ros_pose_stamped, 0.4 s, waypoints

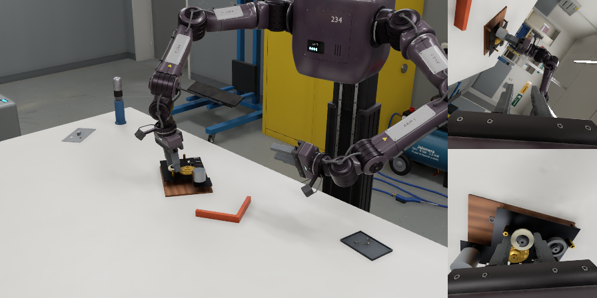R 523 -319 54, -14 6 -99, -35 -94 0, 39. L 479 50 186, 0 -100 0, 50 0 86, 31. Base. Camera 1733 850 842, -72 -57 -40, -62 79 -1
right_pose: {position: {x: 0.5228, y: -0.3190, z: 0.0544}, orientation: {x: -0.982, y: 0.175, z: 0.076, w: 0.015}}
right_gripper: {position: 0.0394}
left_pose: {position: {x: 0.4794, y: 0.0496, z: 0.1858}, orientation: {x: 0.682, y: 0.185, z: -0.185, w: 0.683}}
left_gripper: {position: 0.0306}
base: {forward: 0.0000, left: 0.0000, turn_left: 0.000}

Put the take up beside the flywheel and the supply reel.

right_pose: {position: {x: 0.5227, y: -0.3197, z: 0.0511}, orientation: {x: -0.982, y: 0.175, z: 0.077, w: 0.016}}
right_gripper: {position: 0.0294}
left_pose: {position: {x: 0.4785, y: 0.0487, z: 0.1846}, orientation: {x: 0.683, y: 0.184, z: -0.185, w: 0.682}}
base: {forward: -0.0001, left: -0.0006, turn_left: 0.000}
